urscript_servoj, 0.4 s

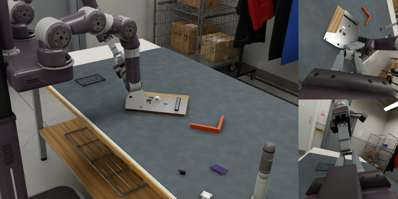R joints -5 81 16 79 -70 -104 -26, 474 50 229, 23 93 27, 81 -34 48, 24. L joints 2 31 25 105 82 37 74, 466 65 247, 20 -59 -78, -54 -73 42, 28. Torso joints 802. Base. Camera -405 -1397 845, 53 72 -45, 81 -59 2
servoj([-0.0834, 1.4122, 0.2762, 1.3864, -1.2231, -1.8228, -0.4588]) # right
rq_move(190) # right
servoj([0.0268, 0.5338, 0.4305, 1.8258, 1.4260, 0.6469, 1.2909]) # left
rq_move(178) # left
set_torso([0.802])
set_base([0.000, 0.000, 0.0000])

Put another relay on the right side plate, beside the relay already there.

rq_move(207) # right
servoj([0.0258, 0.5312, 0.4323, 1.8262, 1.4304, 0.6443, 1.2856]) # left
rq_move(216) # left
